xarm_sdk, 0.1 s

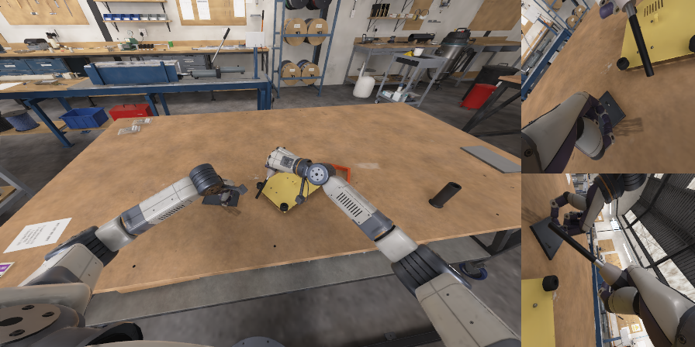R 680 87 147, 73 39 -56, -14 89 44, 0, tips 35 64 103, 20 38 68, 5 37 67, -9 33 63, -22 31 61. L 531 233 39, -8 6 -99, -100 2 8, 0, tips 18 -41 106, 19 -53 108, 6 -45 63, -10 -43 56, -22 -42 51. Base. Head 12 42. Camera 132 17 580, 73 15 -67, 20 -98 0
right.set_servo_cartesian([679.6, 87.3, 146.6, 141.6, 44.4, 159.7])
right.set_gripper_position(0)
right.move_thumb(35.2, 64.3, 102.7)
right.move_index(20.0, 38.1, 67.5)
right.move_middle(5.5, 36.7, 67.5)
right.move_ring(-9.4, 32.5, 63.5)
right.move_little(-21.7, 30.7, 61.1)
left.set_servo_cartesian([531.5, 232.8, 38.6, 175.3, 3.3, -91.5])
left.set_gripper_position(0)
left.move_thumb(17.9, -40.5, 105.7)
left.move_index(19.1, -53.3, 107.5)
left.move_middle(6.2, -45.3, 62.6)
left.move_ring(-10.3, -42.8, 56.0)
left.move_little(-22.1, -41.6, 50.7)
base.move(0.0, 0.0, 0.0)
head.move(11.8, 41.9)

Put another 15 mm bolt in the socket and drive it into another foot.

right.set_servo_cartesian([679.3, 87.0, 147.2, 141.9, 44.2, 159.9])
right.move_thumb(34.7, 65.6, 102.0)
right.move_index(20.7, 47.1, 57.5)
right.move_middle(5.1, 45.8, 57.6)
right.move_ring(-10.2, 43.5, 53.3)
right.move_little(-21.6, 38.7, 47.0)
left.set_servo_cartesian([520.6, 225.3, 38.7, 172.4, 3.8, -106.7])
left.move_thumb(18.0, -44.2, 103.7)
left.move_index(19.9, -48.9, 105.2)
left.move_middle(6.2, -45.4, 62.6)
left.move_ring(-10.7, -43.2, 56.3)
left.move_little(-21.5, -41.9, 51.5)
base.move(0.0, 0.1, 0.0)
head.move(11.7, 41.9)
